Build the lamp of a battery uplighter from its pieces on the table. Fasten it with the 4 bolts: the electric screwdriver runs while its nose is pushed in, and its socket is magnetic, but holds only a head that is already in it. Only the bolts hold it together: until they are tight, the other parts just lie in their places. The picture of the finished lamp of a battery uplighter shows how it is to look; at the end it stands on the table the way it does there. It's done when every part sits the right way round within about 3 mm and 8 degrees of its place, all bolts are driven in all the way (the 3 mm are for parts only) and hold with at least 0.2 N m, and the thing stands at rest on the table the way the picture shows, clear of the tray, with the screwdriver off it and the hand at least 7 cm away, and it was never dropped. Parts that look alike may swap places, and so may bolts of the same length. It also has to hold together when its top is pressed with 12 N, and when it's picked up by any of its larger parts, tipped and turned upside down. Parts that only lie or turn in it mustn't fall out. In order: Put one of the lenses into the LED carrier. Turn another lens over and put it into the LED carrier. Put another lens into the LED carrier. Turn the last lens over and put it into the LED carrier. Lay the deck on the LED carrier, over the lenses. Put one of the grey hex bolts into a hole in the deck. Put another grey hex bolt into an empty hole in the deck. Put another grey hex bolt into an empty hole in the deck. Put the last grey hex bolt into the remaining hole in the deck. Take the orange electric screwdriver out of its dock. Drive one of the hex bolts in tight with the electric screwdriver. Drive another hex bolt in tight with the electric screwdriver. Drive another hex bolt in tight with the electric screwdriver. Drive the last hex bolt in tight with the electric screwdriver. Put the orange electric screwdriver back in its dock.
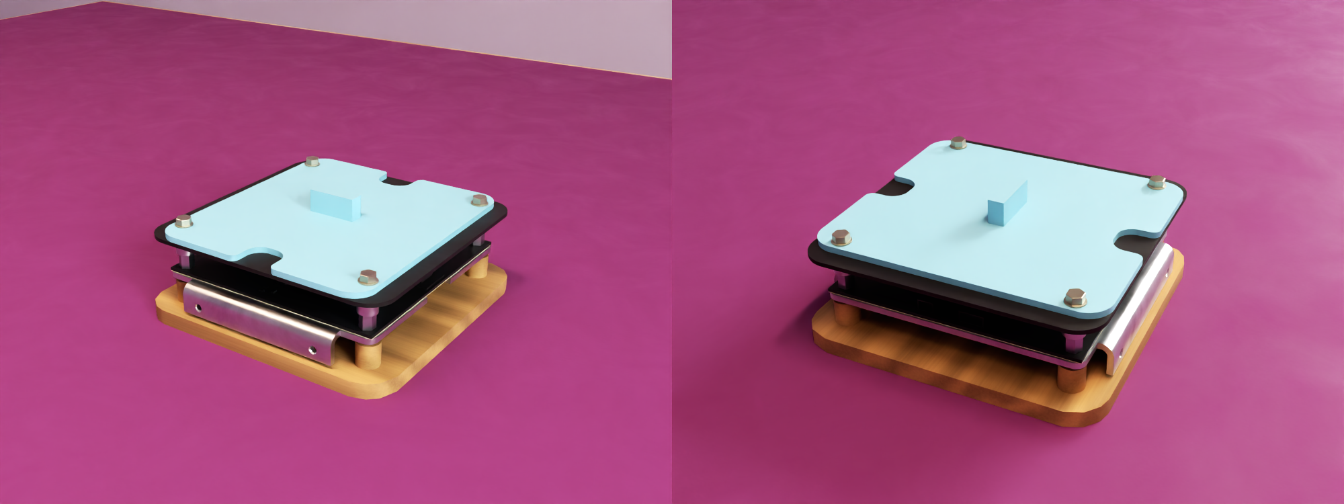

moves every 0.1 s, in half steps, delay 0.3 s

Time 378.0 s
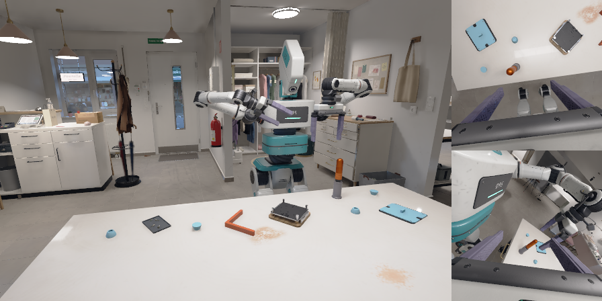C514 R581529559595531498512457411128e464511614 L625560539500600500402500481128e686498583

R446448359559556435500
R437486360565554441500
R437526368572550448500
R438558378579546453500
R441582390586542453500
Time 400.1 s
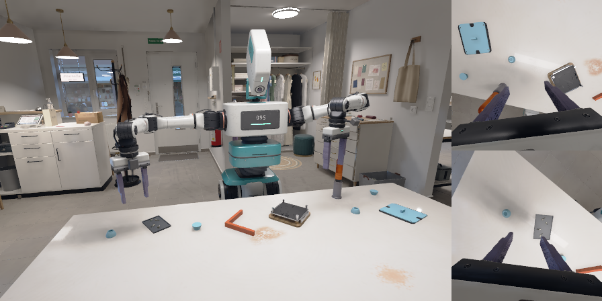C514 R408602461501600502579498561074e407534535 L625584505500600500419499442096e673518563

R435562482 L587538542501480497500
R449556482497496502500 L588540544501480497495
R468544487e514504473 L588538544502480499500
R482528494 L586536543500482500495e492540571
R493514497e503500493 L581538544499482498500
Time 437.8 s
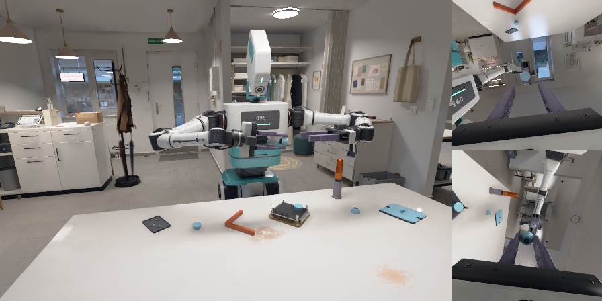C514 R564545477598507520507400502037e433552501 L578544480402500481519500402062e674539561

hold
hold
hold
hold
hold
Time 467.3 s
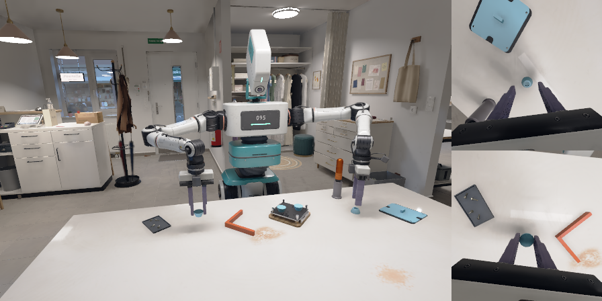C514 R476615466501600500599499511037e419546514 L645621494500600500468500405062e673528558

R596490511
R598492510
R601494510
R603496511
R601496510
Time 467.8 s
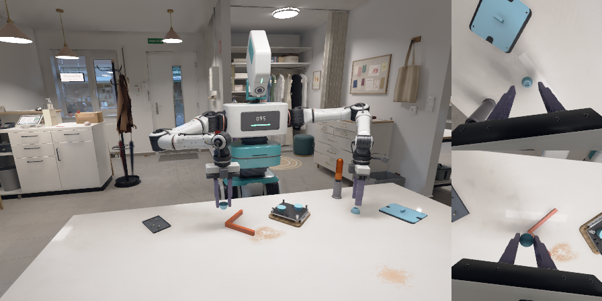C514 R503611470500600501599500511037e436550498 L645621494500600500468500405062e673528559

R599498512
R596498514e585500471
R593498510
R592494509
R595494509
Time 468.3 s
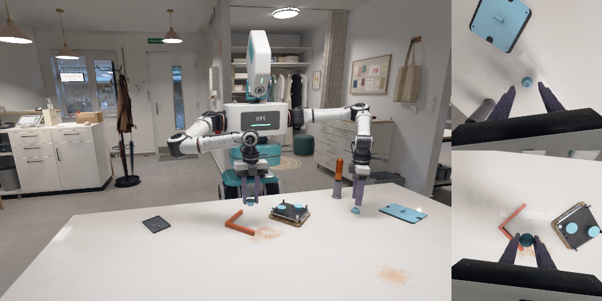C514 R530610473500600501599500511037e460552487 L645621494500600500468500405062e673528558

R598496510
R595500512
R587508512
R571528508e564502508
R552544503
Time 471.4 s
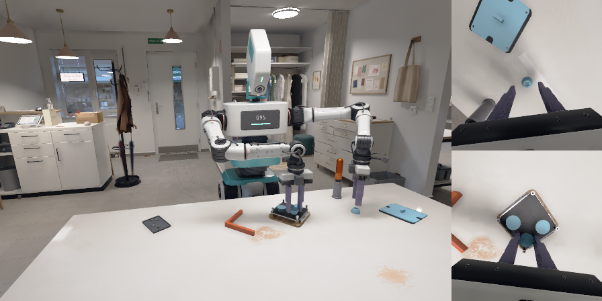C514 R571624478501600501599499511037e496558487 L645621494500600500468500405062e673527558

R500504500
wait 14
R500500500
R500498500
R498498501
hold
hold
hold
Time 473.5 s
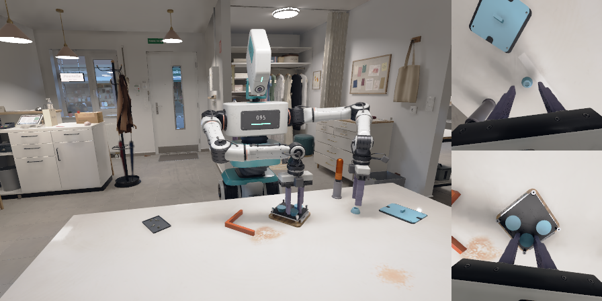C514 R571625478501600501599499511037e496558487 L645621494500600500468500405062e673527558

hold
hold
hold
hold
R500502500
R498504501500498500515
R498502501500500500511
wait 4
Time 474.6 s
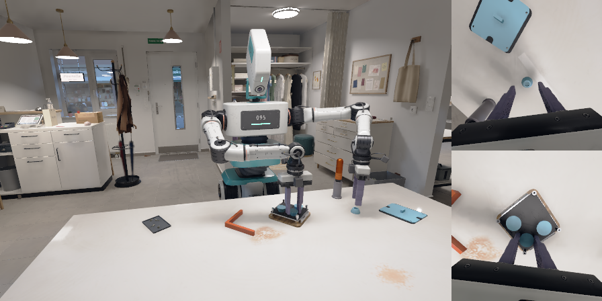C514 R571625478501600501599499511049e496558487 L645621494500600500468500405062e673527558

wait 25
R502492499 L500506500500500500493
R502476499 L497520499
R499452498501502497500 L497534499500500500487
R488428496501504494500 L501540497
R471418495503508486503 L501538497
R446426493505514478500e404484486 L499528498
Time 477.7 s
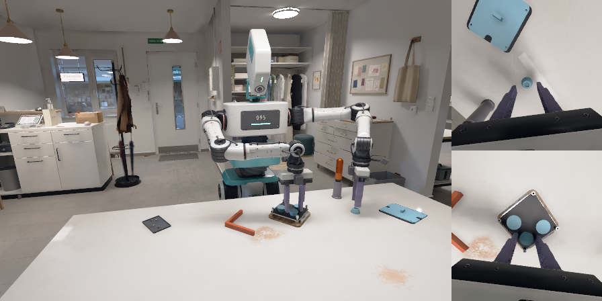C514 R571620478502600501599498511048e495556487 L645625494500600500468500405049e673529557

R429440492509520473505 L497518499
R420450493512522469500 L498514501
R417456495513522468508 L500512500500500500503
R417454495514520470500 L500512500
R419452494514520470503 L499510498
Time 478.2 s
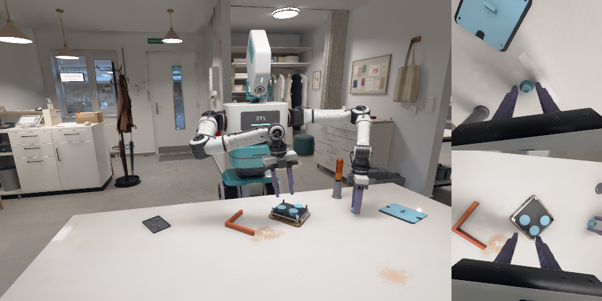C514 R556601476523597504597477496053e469554485 L645632494500600500468500405049e672532555

R415452496517520471500
R416454498518518472500
R421454495518516472500 L502506503500500500496
R434458492516514476503e426484563
R451470493511510484500
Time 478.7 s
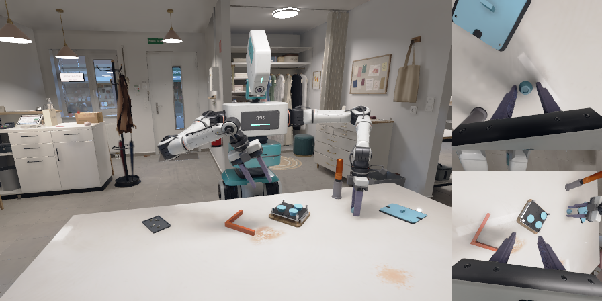C514 R533588475551585510584453473059e435556500 L644634493500600500468500405052e672532554

R472482496508506490500 L502506503500500500506
L501506502500500500515
R499500498
hold
R500500500
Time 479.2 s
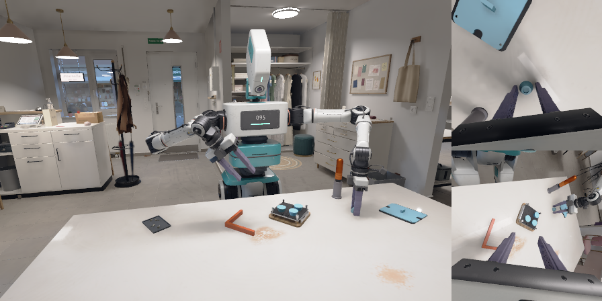C514 R522580473564576512574444462062e423553511 L645634493500600500468500405047e672532554

L501506502500500500503
L500506504502500499487
hold
hold
hold
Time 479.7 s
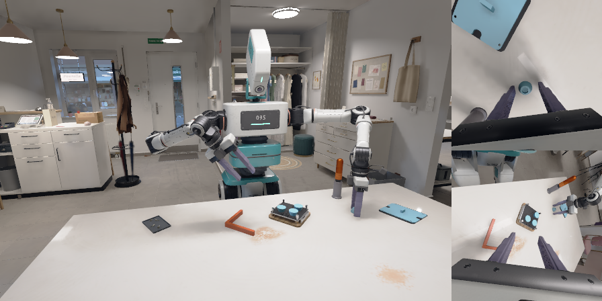C514 R522581473563576512574445462062e424553511 L644634493500600500468500405063e671532553

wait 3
L502504503
L502502503
L502500503500500500494
hold
L501500502500500500494
hold
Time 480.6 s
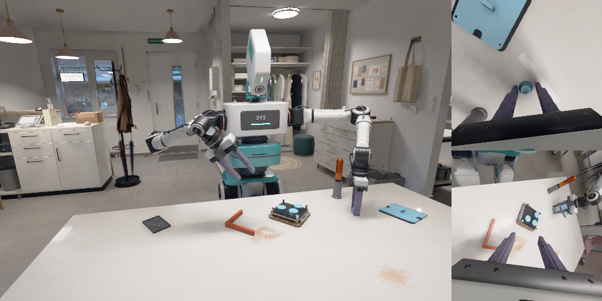C514 R522581473563576512574445462062e424553511 L645634493500600500468500405048e672532554

L500500500500500500494
hold
L500500500500500500494
hold
hold
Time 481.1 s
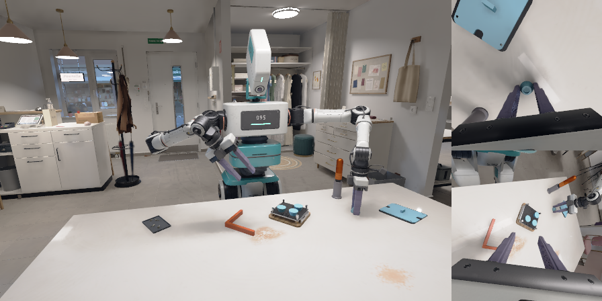C514 R522581473563576512574445462062e424553511 L645634494500600500468500405037e672532554

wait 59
R502500499499500498500
R511498498499496491500 L502484499
R522496501496492482500 L503464501499500503500
R538492500493488469500 L494438499498498508500
R550490502489486460500 L487418498500494514500
R557490500489486455500 L468416494499492524500
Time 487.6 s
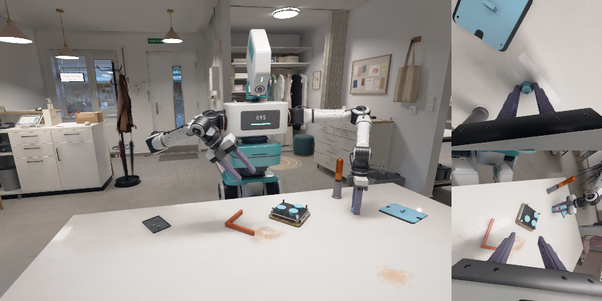C514 R523580473567573513572441464062e423554511 L645631494500600500468500405037e672531556

R556490498488486454500 L447430491496490535500
R553488498485488453500 L433446487496486543500
R553486498485490453500 L429458485497486544500
R557488497483492454500 L429464485497488544500
R564490500483494454500 L431464484498486546500e502506511
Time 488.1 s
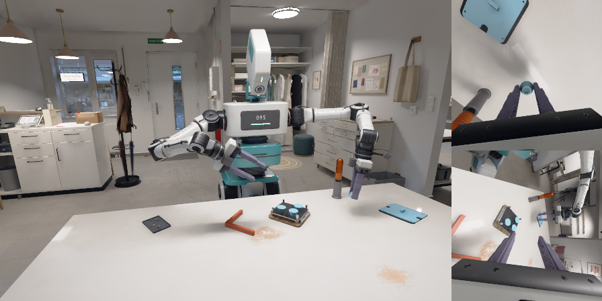C514 R537577473588544517547414479062e426566514 L636612492478597496476491403037e675529564

R572490507485496460500e553566505 L433460483498486546500
R577490511488498465500 L433458483500488545500
R564492512491500475500 L434458485501490547500
R546498509494502487500 L435460486502490546500
R525498506 L435456486502490546500
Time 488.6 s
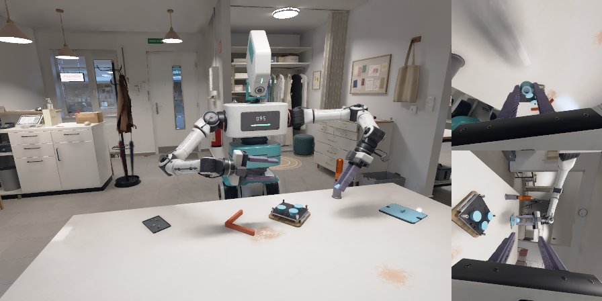C514 R555574474598508520509401495062e440584516 L617601488441580489494482402037e675531566

R509498504500500500500 L437456485502492546500
R500500500 L437456485503492547500
L437454485505494546500
L433454487505494546500
L428456486505494546500
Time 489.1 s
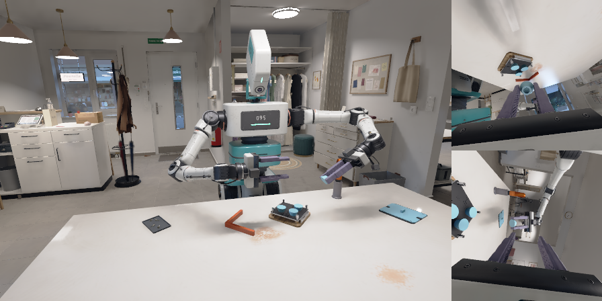C514 R563573476598500519500400499062e445588516 L599589484414549484510486402037e675536563

L422458487505496542500
L419458487503498536500e484528463
L433468490502500527500
L453482492502500518500
L476492496
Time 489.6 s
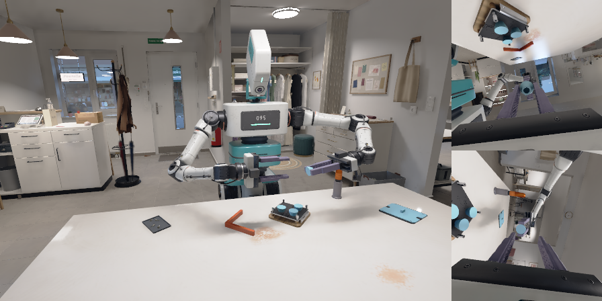C514 R563573476598500519500400498062e445588516 L579577480402511482518497402037e672545556

L491496501502500503500
L498500501501500502500
hold
hold
hold
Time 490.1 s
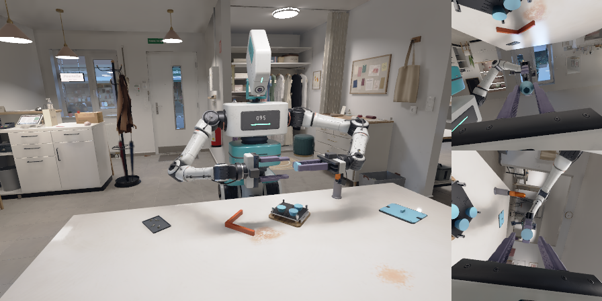C514 R563573476598500519500400498062e445588516 L570573478402500482518501402037e670548553

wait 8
R501500502500500500494
R514500503
R526500505
R532500506500500500494
R532502506
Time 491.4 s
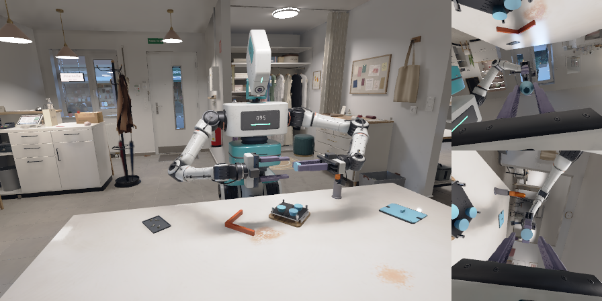C514 R564573476598500519500400498056e445588516 L570573478402500482518500402037e670548552

R529502505
R525500503
R517500501
hold
R500500500500500500503
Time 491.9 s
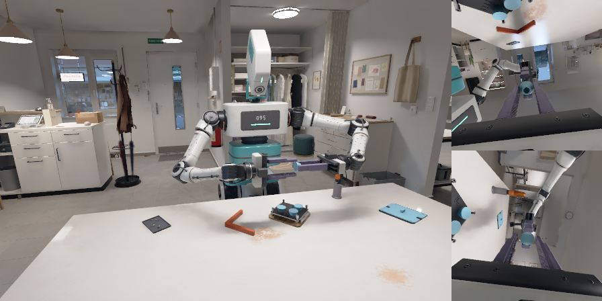C514 R573573478598500519500400499050e451590514 L570573478402500482518500402037e670548552

R498500501500500500494
R500500500
hold
hold
R500500500500500500494
hold
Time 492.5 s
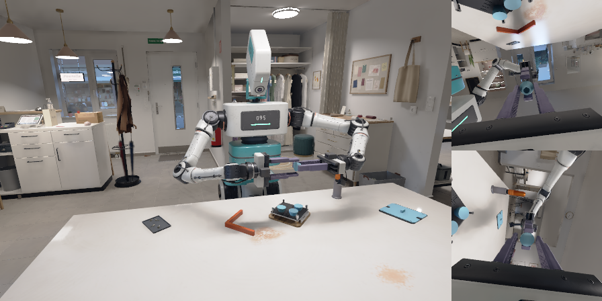C514 R573573478598500519500400498044e451590513 L570573478402500482518500402037e670548552

R500500500500500500494
hold
R500502500500500500494
hold
hold
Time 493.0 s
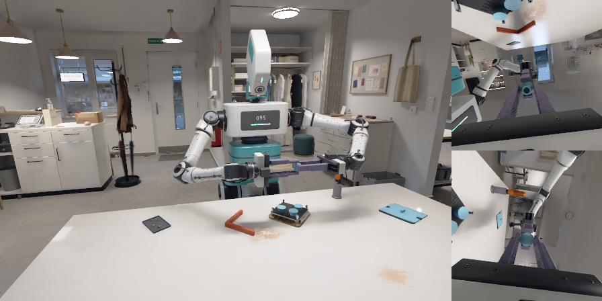C514 R574573478598499519500400498037e451590513 L570573478402500482518500402037e670548552

hold
hold
hold
hold
L500498500500500500521
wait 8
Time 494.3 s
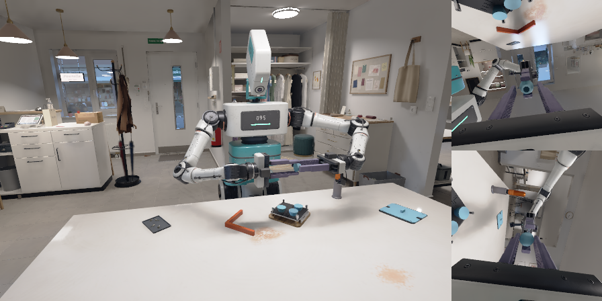C514 R574573478598500519500400498037e451590513 L570573478402500482518500402058e670548552

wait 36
R490498499 L513500502
R479498497 L529500505
R472500494 L555502508501500497500
R472500494499500503500e478486502 L577506511501500494503
R479510501498500515500 L592516511506500487500
R489522509495500526500 L596524511509500480497
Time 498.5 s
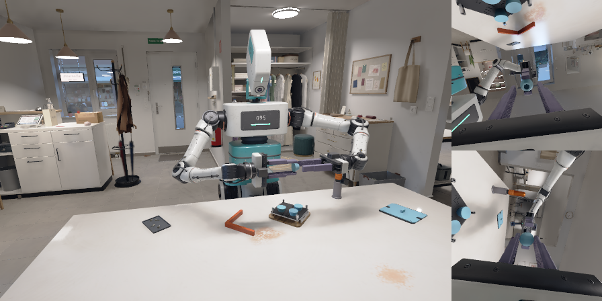C514 R570573477598500519500400498037e449589515 L576573479402501482518500402058e671547556

R498534513494500536500 L600532509513500471500
R504538518495500541500 L601538508516498464500e509466522
R506538517495500541500 L602540505515498460500
R506536517493500542500 L599538504515498460495
R505534516493500542500 L596540504517496459500
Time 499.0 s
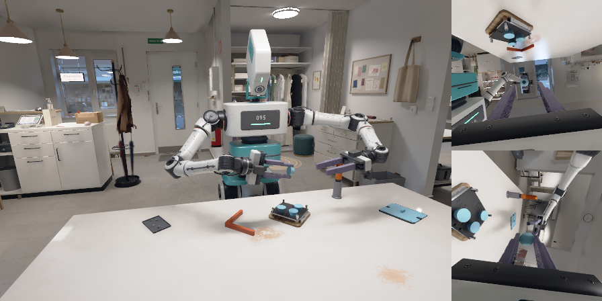C514 R567580480595526518526403502037e442579509 L603580482405524482520506402056e675540565

R505534516493500542500 L598542505517496459500
R504534518495500541500 L597542508515496460500
R504534518495502541500 L598540510515496460496
R503534520493502542500 L601538508514494458500e499480494
R501532521493500542500 L604534504514494458500
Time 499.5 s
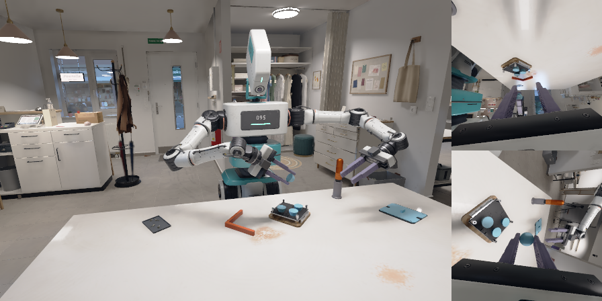C514 R569590484578561516560421508037e447567498 L630591484421559485527511404051e675535566

R501530521493500542500 L603536507514494458500
R500530519493502542500 L602542512512494459496
R499528517492502540500 L603540514511492458500
R499532517492500540500 L603536511511492458500
R500536519493500542500 L603534507510492459500e495488484
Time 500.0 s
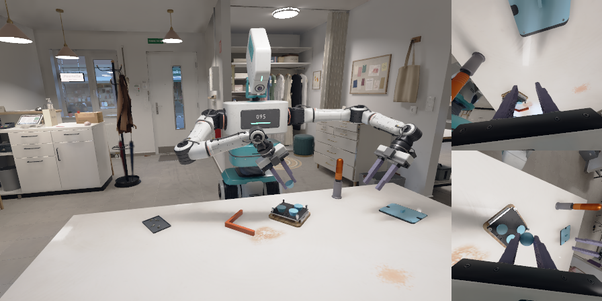C514 R569599489548587510586451511037e463558488 L659602487450586491537512408043e675531564

R502542518493502542500 L605538506510492459497
R500550519493502538500e582486496 L598540505509492461507
R500556519494500532500 L583542505507492465500
R498550515495500522500 L559538504505494474500
R499538510497500511500 L535530499503498482500
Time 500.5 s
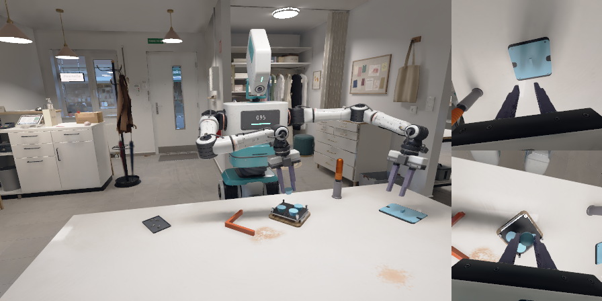C514 R569610494512599503599488512037e487552484 L687612489485599497548505412040e674530560

R499522506500500504500 L516520499
R499508503 L504508500501500497500
hold
hold
R500500500
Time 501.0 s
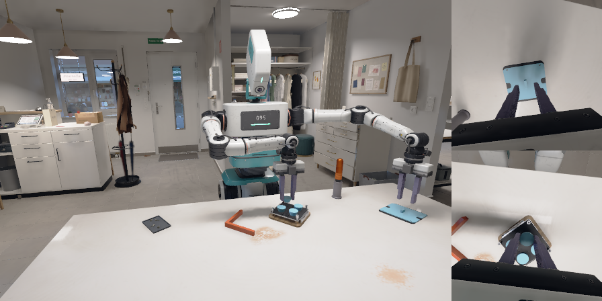C514 R569619497500600501599500512037e494554486 L696619490499600500550500414040e673532558

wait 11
R500506500
R500516500
R499522498
R499522498
R500518500
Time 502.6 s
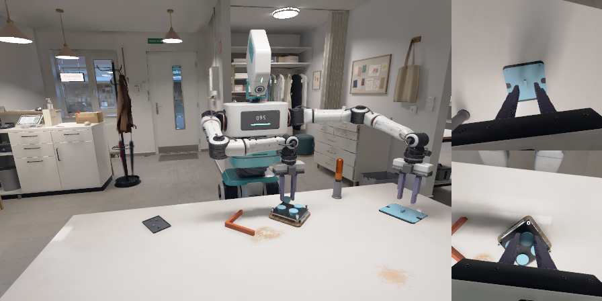C514 R569621497500600501599500512037e494555486 L696619490499600500550500414040e673531558

R500514500
R500510500
R500508500
R500506500
hold
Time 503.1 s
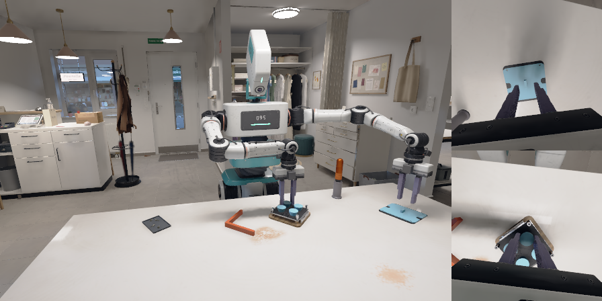C514 R569625497500600501599499512037e494557486 L696619490499600500550500414040e673531558

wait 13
R500504500
R500500500
R501498502
R499498503
hold
hold
hold
hold
hold
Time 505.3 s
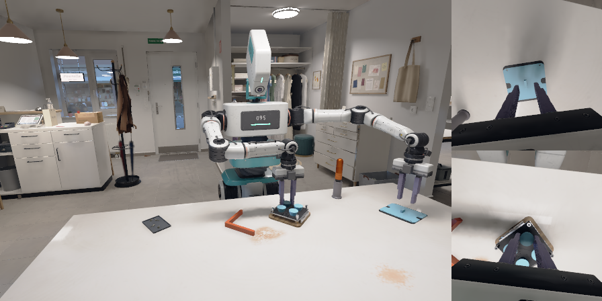C514 R568625497500600501599499512037e494557486 L696619490499600500550500414040e673531558

hold
hold
R500502500
R500506500500500500514
R500504500500500500511
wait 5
